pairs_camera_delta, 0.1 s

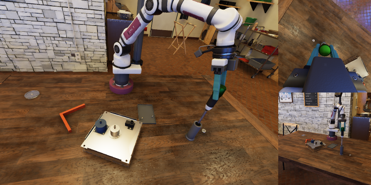R 298 7 484, 12 91 39, -75 35 -56, 34. Camera 1329, 11 -77 -62

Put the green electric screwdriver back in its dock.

position x=-1 y=+7 z=+6 grip=-33
